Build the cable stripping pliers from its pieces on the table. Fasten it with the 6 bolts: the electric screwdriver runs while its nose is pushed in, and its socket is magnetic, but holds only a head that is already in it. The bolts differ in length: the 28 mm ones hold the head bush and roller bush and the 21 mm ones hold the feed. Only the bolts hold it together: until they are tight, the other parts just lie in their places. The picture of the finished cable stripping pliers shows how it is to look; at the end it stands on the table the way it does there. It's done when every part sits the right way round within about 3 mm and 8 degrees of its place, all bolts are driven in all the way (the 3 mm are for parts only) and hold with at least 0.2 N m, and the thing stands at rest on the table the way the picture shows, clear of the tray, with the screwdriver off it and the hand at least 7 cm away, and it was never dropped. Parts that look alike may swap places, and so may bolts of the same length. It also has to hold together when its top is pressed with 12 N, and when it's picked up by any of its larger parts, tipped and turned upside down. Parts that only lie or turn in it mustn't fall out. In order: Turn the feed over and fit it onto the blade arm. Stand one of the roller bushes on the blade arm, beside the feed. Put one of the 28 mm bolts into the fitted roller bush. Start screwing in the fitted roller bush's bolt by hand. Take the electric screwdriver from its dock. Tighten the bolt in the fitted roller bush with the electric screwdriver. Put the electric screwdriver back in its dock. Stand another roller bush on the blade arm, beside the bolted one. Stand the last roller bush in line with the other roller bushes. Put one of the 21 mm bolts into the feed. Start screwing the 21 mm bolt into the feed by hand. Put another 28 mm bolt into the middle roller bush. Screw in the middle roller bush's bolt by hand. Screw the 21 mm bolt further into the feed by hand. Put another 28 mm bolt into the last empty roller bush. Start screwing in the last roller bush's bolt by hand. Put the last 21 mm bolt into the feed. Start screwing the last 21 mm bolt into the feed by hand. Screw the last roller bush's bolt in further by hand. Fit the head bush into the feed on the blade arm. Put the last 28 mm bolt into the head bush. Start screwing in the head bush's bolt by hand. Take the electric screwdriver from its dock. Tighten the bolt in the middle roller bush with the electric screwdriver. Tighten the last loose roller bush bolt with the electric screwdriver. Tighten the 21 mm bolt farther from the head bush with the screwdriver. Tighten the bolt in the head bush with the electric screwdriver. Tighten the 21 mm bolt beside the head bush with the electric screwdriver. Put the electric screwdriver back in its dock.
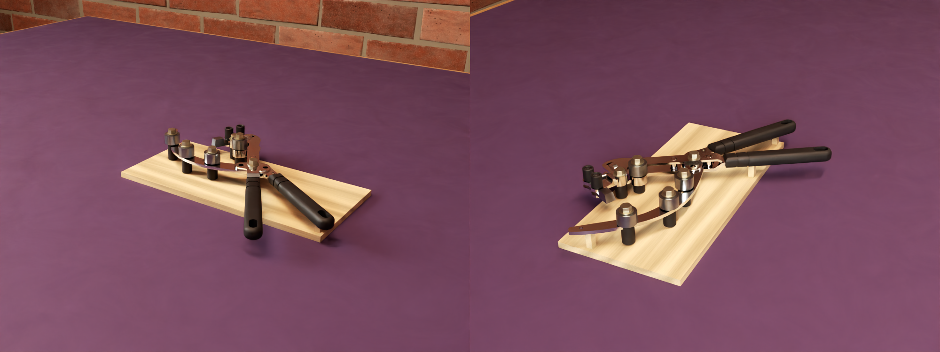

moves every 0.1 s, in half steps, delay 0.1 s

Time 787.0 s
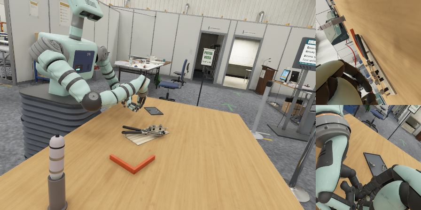C518 R485594513481598505539503592000t513533604i520546605m506544605e436569438 L484601514589543485517499599000t515469590i516452592m505462553e423589611

Rt500502500 Lm500501506
Li499496500m500502506
Lm500500505
Rt500501500 Lm500500504
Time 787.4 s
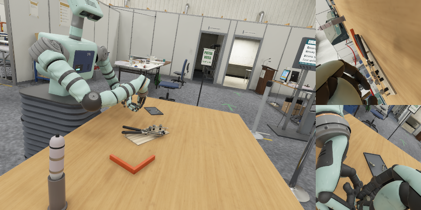C518 R485594514481598505539503592000t513533604i520545605m506544605e436569438 L484601514589543485517499599006t515474590i515446592m505464558e423589611

Lm500499503
Rt501500500m500500501 L494496500
Ri500500499 L492496500
L483492503m500500501
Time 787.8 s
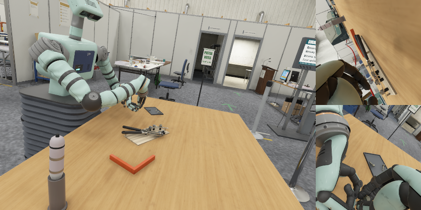C518 R485594513481598505539503592000t513532604i520545605m506544605e436569438 L483601514589543485517499599007t515475590i515446592m505463562e423589611

Ri500501500 L472488504
Ri500500501 L465486506
Rt499500500i500501501m500502500 L461484507
L468486505
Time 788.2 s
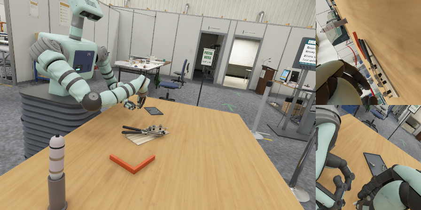C518 R485594514481598505539503592000t513533604i520546606m506545606e436569438 L476598515589543485517499599007t515475590i515446592m505463562e417589613

L480490501
L490494499
hold
hold
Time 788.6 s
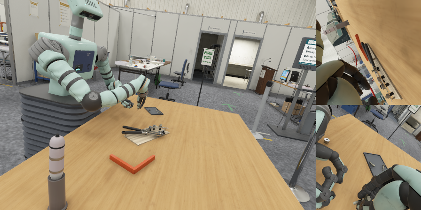C518 R485594513481598505539503592001t513532604i520547606m506546606e436569438 L474597516589543485517499599007t515475590i515446592m505463562e416590613

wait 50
Lt500498500i500502500
R500496497500502497500 Lt500497499i500503498m500500499
R504496493500504497500 L501498499500498503500t500493498i501507497m500500498
R513498480498512496500 L505498494503494511500t501490495i502510494m500500497
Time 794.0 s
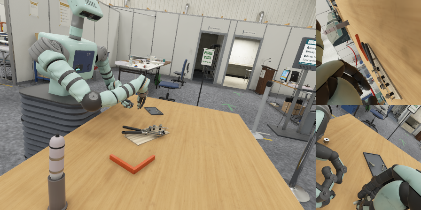C518 R485594513482598505539503592001t512532604i520547606m506546606e436569438 L474597516589543485516499599004t515473590i515448591m505463562e416590613

R523498464498520493500 L510496490504490520500t501490495i502509495m500500497
R529498451498528487500 L514494485502484527500t500504502i499495503m500500502
R536496443497532486500 L516496485503482530500t499507504m500500502
R536496441494532486500e484510477 L518496484503482530500m500500503
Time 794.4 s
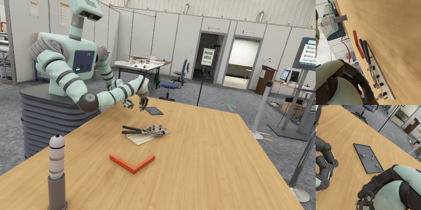C518 R491594504489599506555501584002t512532604i520547606m506546606e433570431 L477598514581558494507499600000t515467588i516453589m505464561e421593604

R536498443494534486500 L519494485501482531500
R538498445494534486500 L519494488500482533500
R539498443491534486500 L519494488498480531500t500501500
R539502446491532486500 L519494488498480531500
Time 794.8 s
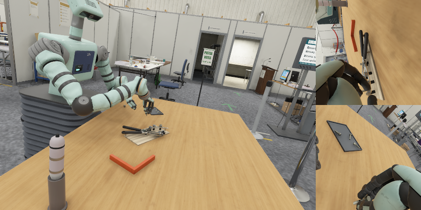C518 R500594491501600503574498567002t512532604i520547606m506546606e429571427 L481598511565576505494499600004t515472590i515448592m505464562e427596591

R536506449491530489500 L519494488495482531500
R531514458493526490500 L521496486494482530500e518500446
R523518469494520492500 L519496485494482530500
R511512483496512496500 L518496487493482531500e525490461
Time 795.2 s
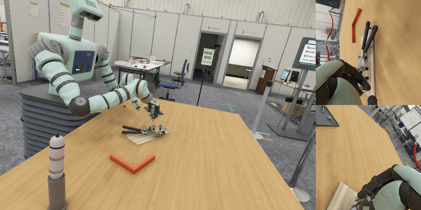C518 R508596481508600497586495551002t512532604i520547606m506546606e428572426 L485598509546588509481499598005t515473590i515448592m505464562e430596582

R503504491 L519496488491480530500e540480483
R499500499499502499500 L521496489490480529500
L522496491488482530500
L522496491488482530500e537480496
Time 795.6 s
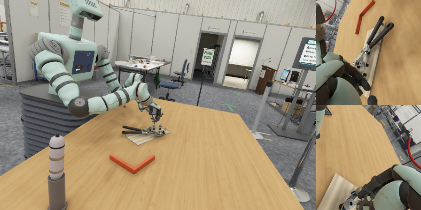C518 R510599479509599494589494546002t512532604i520547606m506546606e427573427 L489598505520598508465499594005t515473590i515448592m505464562e438592574

L521498489488482527500e538476506
L522498491485482527500
L521498492484482526500
L519498491484482526500
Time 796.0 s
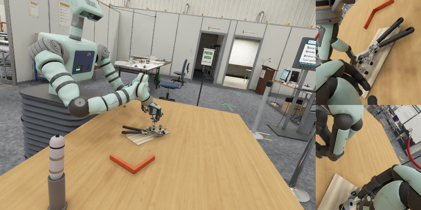C518 R510599479509599494589494546002t512532604i520547606m506546606e427573427 L494599503496600499453499588005t515473590i515448592m505464562e444589573

L519498491484480526500
L519500491483480525500e516490504
L519500491480482525500
L520500494478482523500
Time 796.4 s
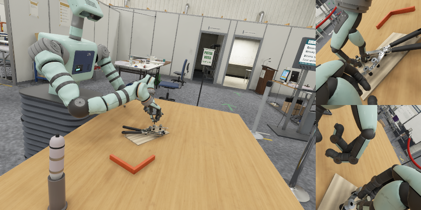C518 R510599479509599494588494546002t512532604i520547606m506546606e427573427 L498599500480597486442499581005t515473590i515448592m505464562e446587573

L518500492480482522500
L517500491480482522500
L518500492477480522500e503496506
L517500494477480519500e505496515
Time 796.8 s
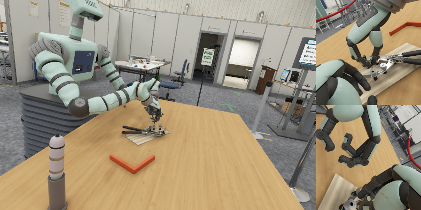C518 R510599479509599494588494546002t512532604i520547606m506546606e427573427 L502599497464586465430500571005t515473590i515448592m505464562e447587572

L515500495477482519500
L517504494475482521500
L517506491475480518500e494506497
L517508491474480517500e495504506
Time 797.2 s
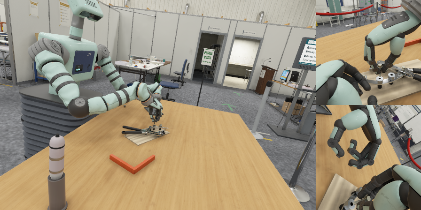C518 R510599479509599494589494546002t512532604i520547606m506546606e427573427 L506600496458574447421500562005t515473590i515448592m505464562e446587572

L517508494474482517500e497502506
L514508494476484514500e496502504
L510508495479486511500
L506506497486490506500
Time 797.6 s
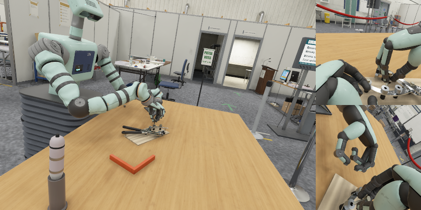C518 R510599479509599494589494546002t512532604i520547606m506546606e427573427 L511602493459554427413500549005t515473590i515448592m505464562e444588573

L500502497492494503500
L499498499
hold
hold
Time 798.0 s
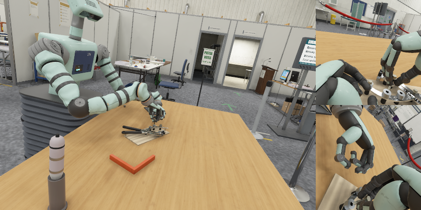C518 R510599479509599494588494546002t512532604i520547606m506546606e427573427 L511602492460549423411501546005t515473590i515448592m505464562e443589573

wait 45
R497498500
R497500500
R497502500
R499502501
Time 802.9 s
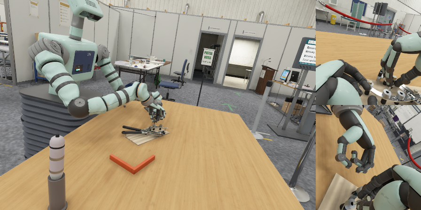C518 R510599479509599494588494546002t512532604i520547606m506546606e427573427 L511602492460549423411501546005t515473590i515448592m505464562e443589573

hold
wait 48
R499498499
R499500499
hold
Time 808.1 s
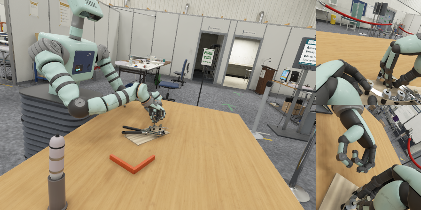C518 R510600479509599494588494546002t512532604i520547606m506546606e427573427 L511602492460549423411501546005t515473590i515448592m505464562e443589573

R499498501
R497498503
R496500502
R497500500
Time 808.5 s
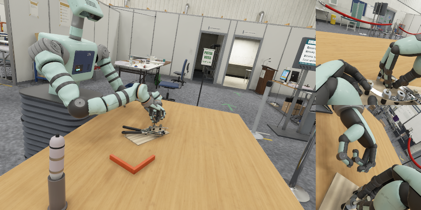C518 R510600479509599494588494546002t512532604i520547606m506546606e427573427 L511602492460549423411501546005t515473590i515448592m505464562e443589573

hold
R497498500
hold
hold
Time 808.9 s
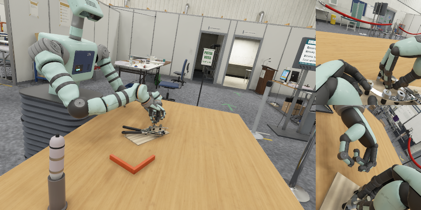C518 R510601479509599494588494546002t512532604i520547606m506546606e427574427 L511602492460549423411501546005t515473590i515448592m505464562e443589573

hold
hold
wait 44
R497498500
R499500501
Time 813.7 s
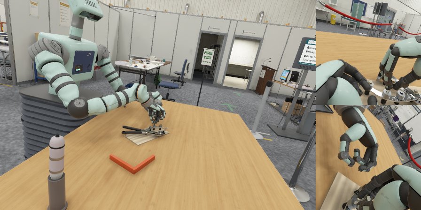C518 R509601479509599494589494546002t512532604i520547606m506546606e427574427 L511602492460549423411501546005t515473590i515448592m505464562e443589573

R499502501
R499504501
R499506501
R497506500
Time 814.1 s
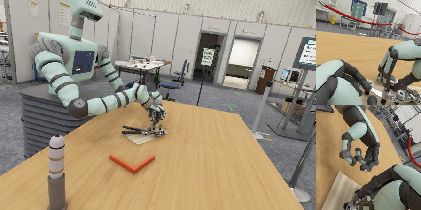C518 R510602479509599494589494546002t512532604i520547606m506546606e427574427 L511602492460549423411501546005t515473590i515448592m505464562e443589573

hold
R497498500
hold
hold
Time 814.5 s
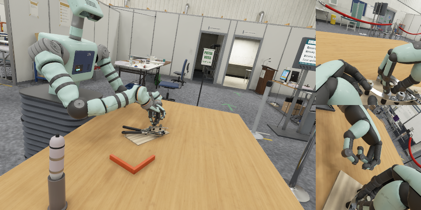C518 R509603479509599494589494546002t512532604i520547606m506546606e426574427 L511602492460549423411501546005t515473590i515448592m505464562e443589573

Rt500499500i500501500m500501500
Rt500496500i500503500m500504500
Rt500494501i500505500m500506500
Rt500495500i500505500
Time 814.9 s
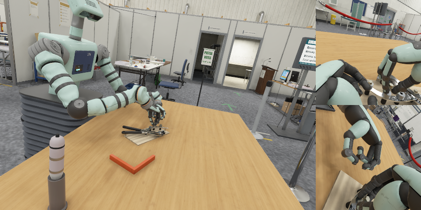C518 R509603479509599494589494546007t512529604i520549606m506550606e426574427 L511602492460549423411501546005t515473590i515448592m505464562e443589573

hold
hold
hold
hold
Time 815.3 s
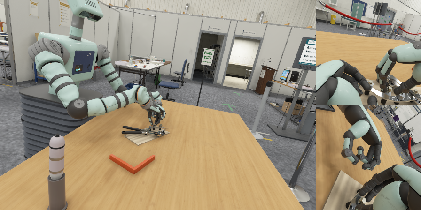C518 R509603479509599494589494546013t512527604i520552606m506552606e426574427 L511602492460549423411501546005t515473590i515448592m505464562e443589573

hold
hold
hold
hold
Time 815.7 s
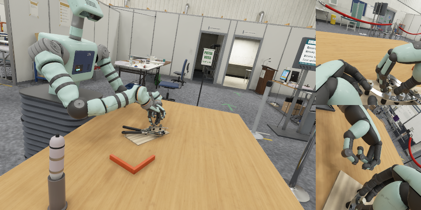C518 R509603479509599494589494546013t512527604i520552606m506552606e426574427 L511602492460549423411501546005t515473590i515448592m505464562e443589573

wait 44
Rt500498501i500501500m500501500
Rt500495501i500504500m500504500
R497498500500500503500t500496500
R500500500503500508500
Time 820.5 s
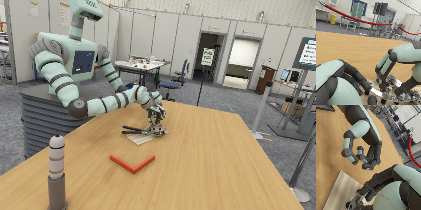C518 R509603479508599494589495546020t512523605i520555606m506555606e426574427 L511602492460549423411501546005t515473590i515448592m505464562e443589573

R501500499508500512500
R501500499508500512500
R500502500506500508500
R499504501503500506500
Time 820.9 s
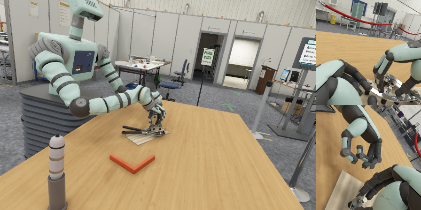C518 R510604479500600499589500546022t512522604i520556606m506556606e428573428 L511602492460549423411501546005t515473590i515448592m505464562e443589573

R499506501
R497506500
R497502500
hold
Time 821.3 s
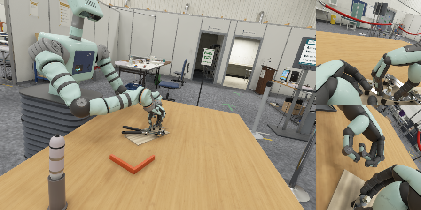C518 R510606479499600500589501546021t512522604i520556606m506556606e428573428 L511602492460549423411501546005t515473590i515448592m505464562e443589573

hold
Rt500502500i500498500m500498500
Rt501505499i500497499m500497499
Rt501506499i500496499m500496499
Rt501506499
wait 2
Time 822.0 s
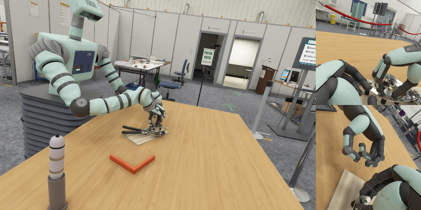C518 R510606479499600500589501546012t513528604i520553605m506553605e428573428 L511602492460549423411501546005t515473590i515448592m505464562e443589573

R499498501i499498500m500498500
R500498503
hold
R497498503t500503499
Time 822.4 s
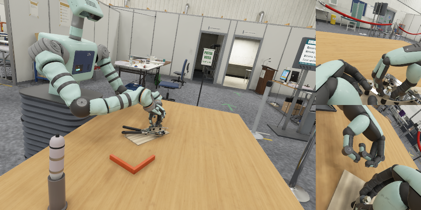C518 R510606479499600500589501546012t513528604i519552605m506552605e428573429 L511602492460549423411501546005t515473590i515448592m505464562e443589573

R496498502t500504499i500498500m499498499
R496496499
R496496496
Ri500498499m500498499
